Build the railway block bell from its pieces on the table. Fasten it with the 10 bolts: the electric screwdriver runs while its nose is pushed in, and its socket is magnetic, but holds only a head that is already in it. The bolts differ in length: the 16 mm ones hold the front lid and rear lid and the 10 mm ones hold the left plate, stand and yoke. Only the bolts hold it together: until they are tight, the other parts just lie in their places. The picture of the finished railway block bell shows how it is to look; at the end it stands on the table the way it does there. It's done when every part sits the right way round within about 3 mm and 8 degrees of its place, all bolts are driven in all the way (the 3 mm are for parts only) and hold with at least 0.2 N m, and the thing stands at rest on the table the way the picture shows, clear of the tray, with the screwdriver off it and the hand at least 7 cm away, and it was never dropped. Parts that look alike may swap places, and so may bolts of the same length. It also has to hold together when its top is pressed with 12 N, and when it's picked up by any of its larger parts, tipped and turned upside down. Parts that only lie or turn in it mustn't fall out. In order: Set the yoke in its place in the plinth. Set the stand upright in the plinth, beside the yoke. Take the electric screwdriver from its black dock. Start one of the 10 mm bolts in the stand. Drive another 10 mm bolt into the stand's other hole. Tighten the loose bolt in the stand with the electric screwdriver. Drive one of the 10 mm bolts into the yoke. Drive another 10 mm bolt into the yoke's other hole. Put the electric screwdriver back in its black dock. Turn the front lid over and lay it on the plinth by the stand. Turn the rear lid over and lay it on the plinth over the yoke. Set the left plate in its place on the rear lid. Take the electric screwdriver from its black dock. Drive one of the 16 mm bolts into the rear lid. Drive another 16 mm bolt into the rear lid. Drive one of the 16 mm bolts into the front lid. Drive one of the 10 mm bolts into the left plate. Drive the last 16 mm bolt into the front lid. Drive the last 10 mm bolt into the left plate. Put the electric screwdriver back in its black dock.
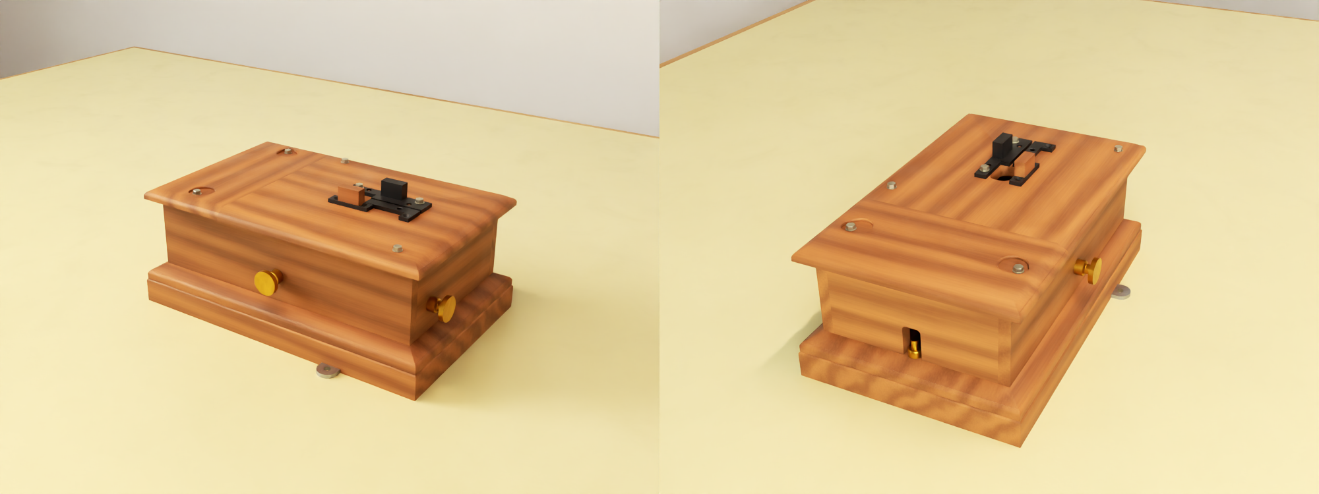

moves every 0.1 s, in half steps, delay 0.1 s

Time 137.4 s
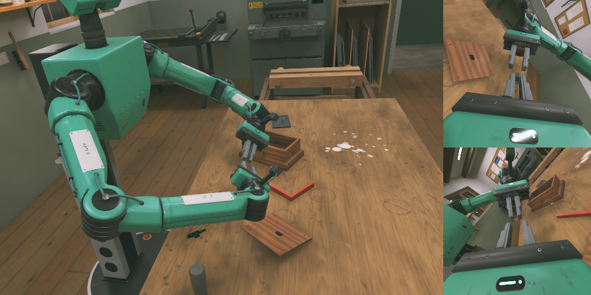C529 R504651477498508600576565496024e418622396 L504651486472534410423437500010e484637622

R499494467
R499496481
hold
hold
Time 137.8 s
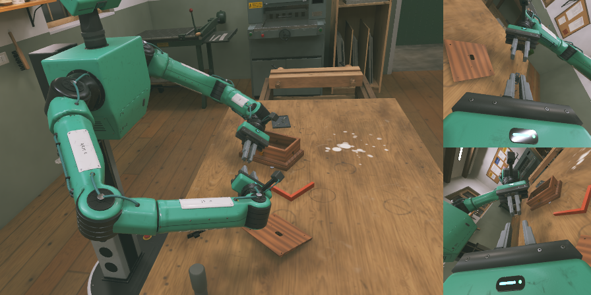C529 R504651470498508600576565496024e417621395 L504651486472534410423437500010e484637622

hold
hold
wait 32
R496498501497500500500 L499500506502498499500
R490500500492500499500 L504502517506496498500
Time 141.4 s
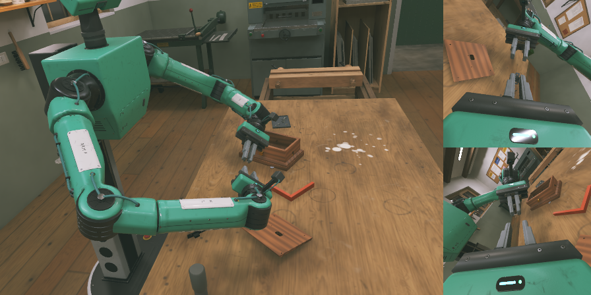C529 R504651470498508600576565496024e417621395 L504651486472534410423437500010e484637622

R481504497483500500500 L512506531513494498500
R466510490468500500500 L524514552524492496500
R453516482453500499500 L535522571533488494500
R443516474442500497500 L546528590543484492500
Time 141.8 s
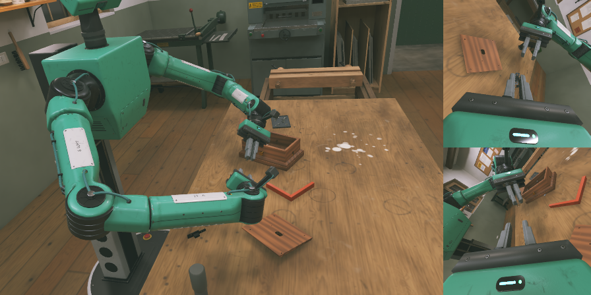C529 R499653468498525597576563485024e414616392 L508653494478546414421439488010e486631627

R437518469434500497500 L551530601549480493500
R433520464430500498500 L557526606550478492500
R433520464428500499500e468432476 L557526606549478490500
R432520462430498500500 L556528608551476489500e509434528
